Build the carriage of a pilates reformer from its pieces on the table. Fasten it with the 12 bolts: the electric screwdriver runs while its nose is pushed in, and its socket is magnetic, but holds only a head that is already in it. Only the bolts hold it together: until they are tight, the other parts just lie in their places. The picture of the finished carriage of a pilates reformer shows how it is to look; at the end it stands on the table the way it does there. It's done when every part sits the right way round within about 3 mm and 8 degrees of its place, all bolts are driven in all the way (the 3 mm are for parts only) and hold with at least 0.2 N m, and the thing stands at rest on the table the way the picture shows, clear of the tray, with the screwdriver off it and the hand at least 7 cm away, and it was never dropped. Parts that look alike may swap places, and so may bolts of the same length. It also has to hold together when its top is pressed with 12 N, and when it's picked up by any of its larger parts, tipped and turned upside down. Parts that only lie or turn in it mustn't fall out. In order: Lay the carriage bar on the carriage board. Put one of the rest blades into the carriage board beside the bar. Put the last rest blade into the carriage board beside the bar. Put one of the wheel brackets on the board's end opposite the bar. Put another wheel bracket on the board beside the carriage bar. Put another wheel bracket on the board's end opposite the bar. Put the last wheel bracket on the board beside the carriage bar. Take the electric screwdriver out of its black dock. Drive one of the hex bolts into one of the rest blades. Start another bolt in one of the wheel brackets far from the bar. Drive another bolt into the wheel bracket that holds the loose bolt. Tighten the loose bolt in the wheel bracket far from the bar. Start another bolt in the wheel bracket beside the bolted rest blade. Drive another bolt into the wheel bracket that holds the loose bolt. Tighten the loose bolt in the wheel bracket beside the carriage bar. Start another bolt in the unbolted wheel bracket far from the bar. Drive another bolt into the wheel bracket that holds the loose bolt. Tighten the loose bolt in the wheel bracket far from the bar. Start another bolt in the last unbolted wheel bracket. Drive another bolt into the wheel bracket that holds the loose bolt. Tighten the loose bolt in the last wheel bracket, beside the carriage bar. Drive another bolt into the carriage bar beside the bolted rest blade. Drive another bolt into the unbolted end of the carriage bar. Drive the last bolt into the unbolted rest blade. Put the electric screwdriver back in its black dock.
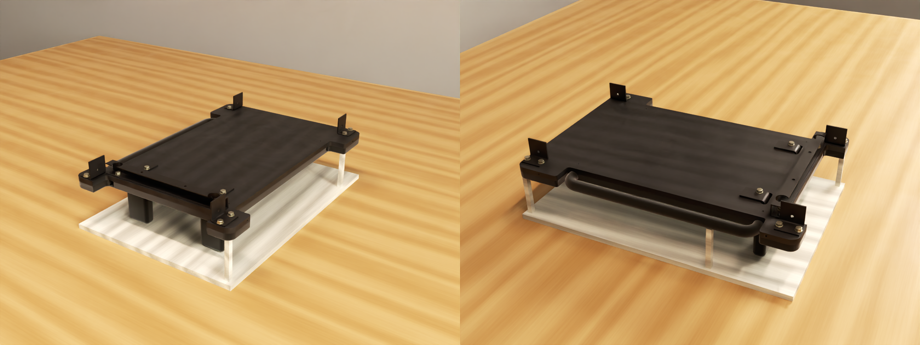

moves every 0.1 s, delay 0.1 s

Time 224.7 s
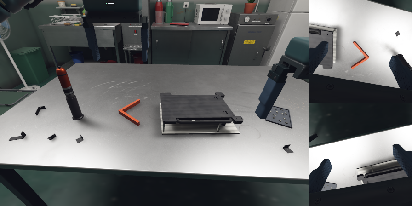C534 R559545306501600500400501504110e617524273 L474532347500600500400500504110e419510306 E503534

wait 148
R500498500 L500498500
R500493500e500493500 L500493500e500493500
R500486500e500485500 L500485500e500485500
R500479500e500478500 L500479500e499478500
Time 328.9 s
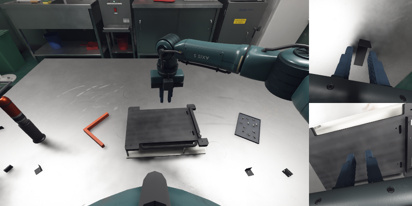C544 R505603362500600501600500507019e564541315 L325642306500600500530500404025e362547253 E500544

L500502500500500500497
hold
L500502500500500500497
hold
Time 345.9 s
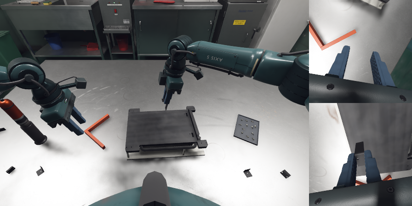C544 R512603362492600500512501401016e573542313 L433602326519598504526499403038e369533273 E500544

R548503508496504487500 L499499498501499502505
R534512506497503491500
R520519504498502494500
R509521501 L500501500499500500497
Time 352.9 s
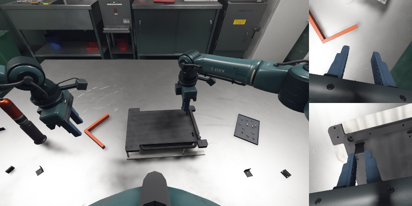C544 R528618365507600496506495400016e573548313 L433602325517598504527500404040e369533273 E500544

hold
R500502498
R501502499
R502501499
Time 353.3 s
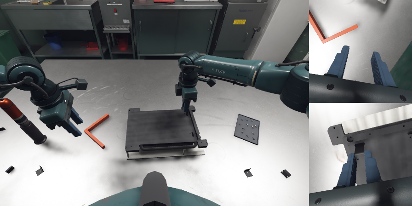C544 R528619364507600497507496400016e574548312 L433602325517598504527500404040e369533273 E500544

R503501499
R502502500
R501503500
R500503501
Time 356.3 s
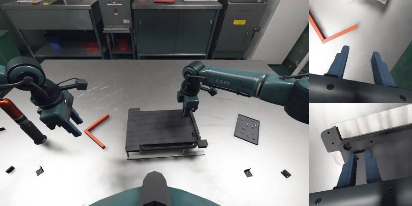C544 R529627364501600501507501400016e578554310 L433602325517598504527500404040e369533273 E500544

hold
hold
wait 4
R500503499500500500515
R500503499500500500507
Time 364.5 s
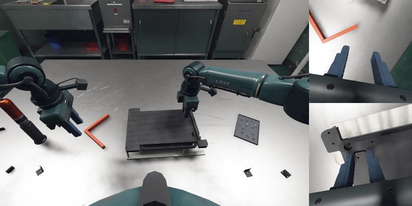C544 R529627364501600501507501400023e578554310 L433602325517598504527500404040e369533273 E500544

R500489499
R500481500
R500477500
R501471501
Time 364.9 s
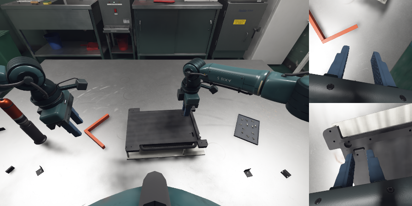C544 R529621364501600501507501400023e580551310 L433602325517598504527500404040e369533273 E500544

R501466501
R500470500
R500479500
R500490501
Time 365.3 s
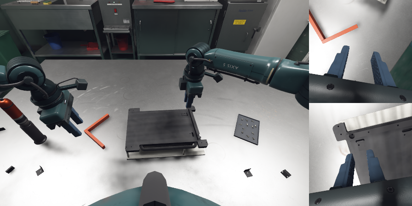C544 R529608364501600501507501400023e581545310 L433602325517598504527500404040e369533273 E500544

R500497500
hold
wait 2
B500501500
B502506500
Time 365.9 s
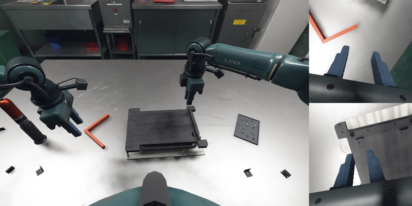C544 R529607364501600501507501400023e581545310 L433602325517598504527500404040e369533273 E500544

B505513500
B509520500
B511525500
B513530499
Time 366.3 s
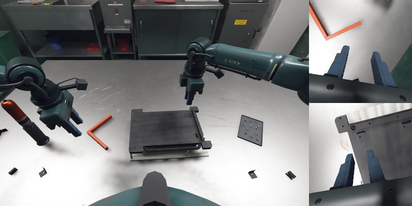C544 R529607364501600501507501400023e579545311 L433602325517598504527500404040e368533274 E500544

B513533499
B514533500
B513532500
B512528500
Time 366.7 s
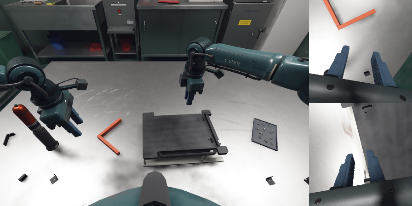C544 R529607364501600501507501400023e579545311 L433602325517598504527500404040e368533274 E500544

B509523500
B507517500
B504510499
hold
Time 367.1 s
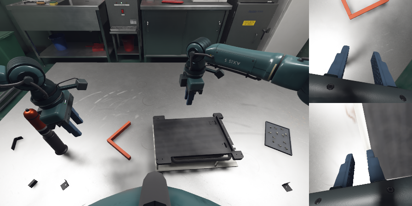C544 R529607364501600501507501400023e581545310 L433602325517598504527500404040e369533273 E500544

hold
hold
hold
hold
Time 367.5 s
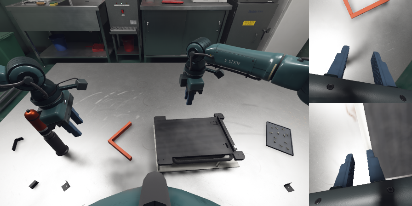C544 R529607364501600501507501400023e581545310 L433602325517598504527500404040e369533273 E500544

hold
hold
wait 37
L497496500500498500503
L492488500499495500500
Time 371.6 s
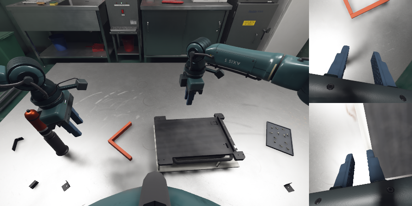C544 R529607364501600501507501400023e581545310 L432601325517598505528500404043e369533272 E500544

L485478501498491500497
L479468502497486500500
L475462503497483500497
L473459504497482500500
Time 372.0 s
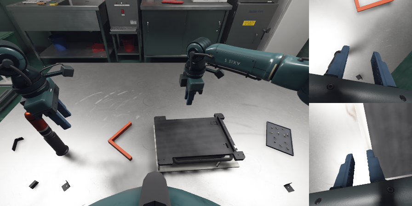C544 R529607364501600501507501400023e581545310 L424589326516599504545496411037e367532267 E500544

L470461504496481500497
L465465503496479500500
L460473504496478501497
L454483506496476501500
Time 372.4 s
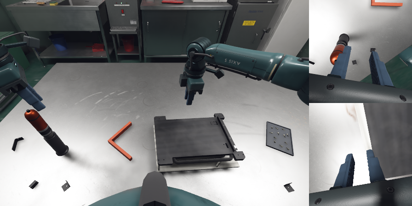C544 R529607364501600501507501400023e581545310 L411575327516599504567492426031e365530262 E500544

L451494506497476501496e496501487
L451504504497476501500
L451511503497477502500
L450517504496477502500
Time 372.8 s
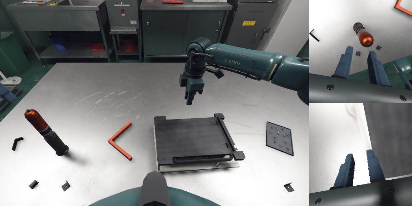C544 R529607364501600501507501400023e581545310 L388574329513599504591490460027e363532256 E500544

L453521505497478503500
L457525505497479503500
L460531504497480503500
L464537503498481503500
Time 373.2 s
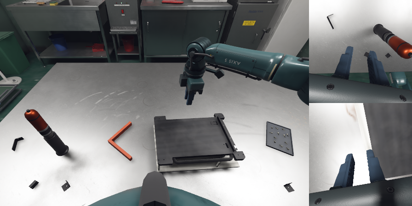C544 R529607364501600501507501400023e581545310 L369585330509600502599492491027e363535255 E500544

L469541502499483503500
L474543502499485503500
L477545502499486503500
L478545503499486503500e503503511
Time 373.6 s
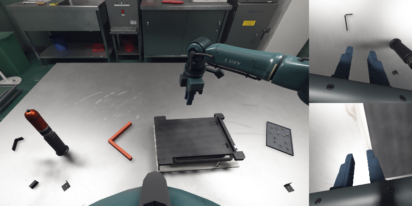C544 R529607364501600501507501400023e581545310 L357603331504600501599496515027e363538257 E500544

L479545502499486503500
L480545502500486502500
L483544502500488502500
L488539502500492502500
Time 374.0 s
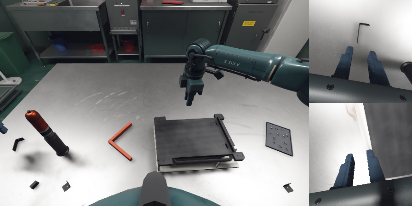C544 R529608364501600501507501400023e581546310 L348624331501600500594499535027e365542264 E500544

L493531502500496501500
L497523501
L499515501
L500506500
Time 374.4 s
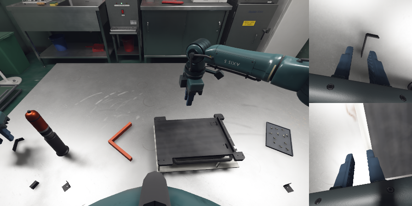C544 R529608364501600501507501400023e581545310 L347634332500600500592500538027e367546269 E500544

hold
hold
hold
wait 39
L501502500500499500497
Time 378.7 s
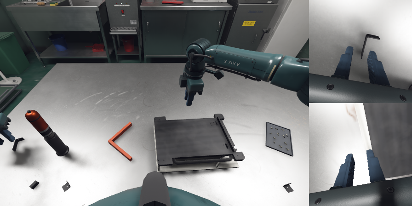C544 R529608364501600501507501400023e581545310 L347634332500600500592500538027e367546268 E500544

L503508499500499500508
L506514498500499500508
L507517498
L505516498500499500497e502502505
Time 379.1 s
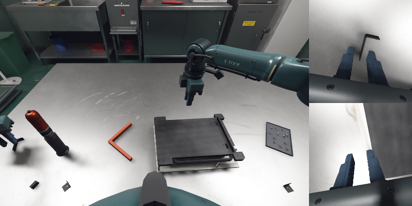C544 R529608364501600501507501400023e581545310 L348639331500600500592500540024e367547269 E500544

L502514499
L500511500500500500497
L500506500
L500502500500500500497
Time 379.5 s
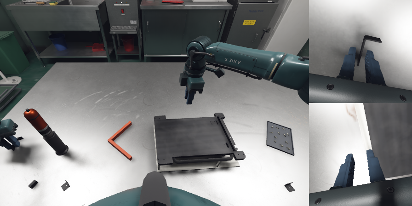C544 R529606364501600501507501400023e581545310 L349643331500600500592500540018e369547271 E500544

hold
L500500500500500500497
hold
L500500500500500500497
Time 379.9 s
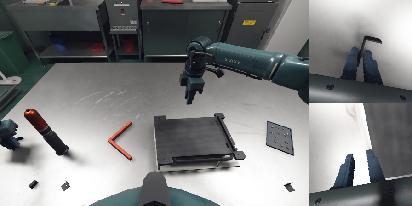C544 R529606364501600501507501400023e581545310 L349643331500600500592500540012e368547271 E500544

hold
L500500500500500500497
hold
hold
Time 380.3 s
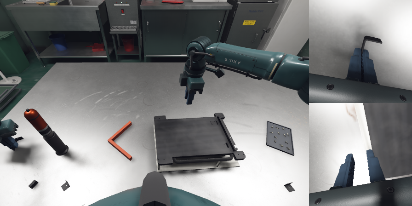C544 R529606364501600501507501400023e581545310 L349643331500600500592500540001e368547271 E500544

hold
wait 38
L500493500
L499484500
L501474502500502500500
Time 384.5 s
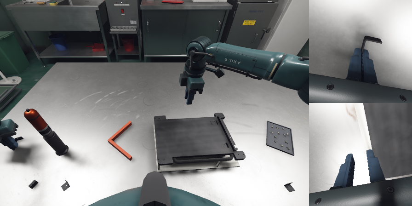C544 R529606364501600501507501400023e581545310 L349641331500600500592500540001e368546270 E500544

L505468504501504499500
L515465512503508497500
L524466520504514495500
L530467526505519494500
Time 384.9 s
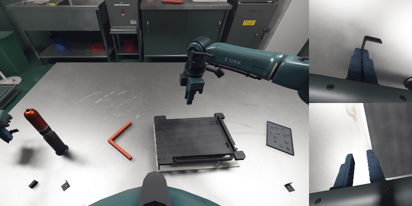C544 R529606364501600501507501400023e581545310 L353627335503600503595496532001e366541267 E500544

L533467528506520494500
L534468527506520494500
L535469527507521494500
L537471525508521494500
